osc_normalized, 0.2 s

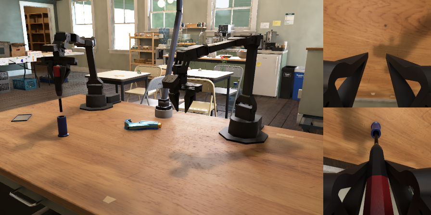R 510 -223 251, 33 17 -93, -45 89 0, 28. L 365 308 172, 1 -1 -100, 0 100 -1, 34. Camera 1244 776 450, -81 -52 -26, -54 84 0

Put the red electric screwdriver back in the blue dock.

[0.002, 0.002, -0.012, 0.000, 0.000, 0.000, 0.47, 0.000, 0.000, 0.000, 0.000, 0.000, 0.000, -0.02]
